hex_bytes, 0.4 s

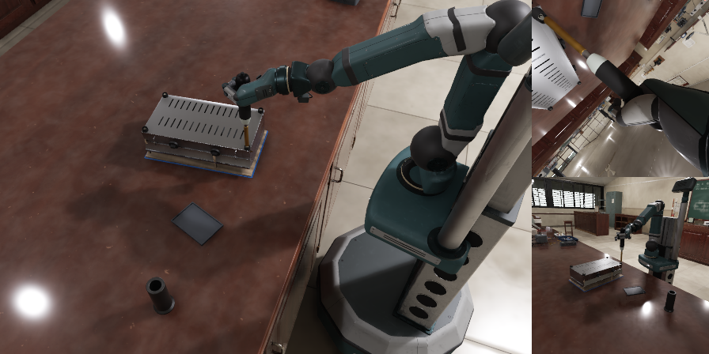R -102 659 830, -72 14 68, -67 13 -73, 0, tips 35 61 104, 20 35 71, 6 34 71. Base. Camera 944, -1 78 63, 100 1 0

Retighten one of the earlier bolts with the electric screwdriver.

8307F0822800800800FFF800800800800800800800800800800800800
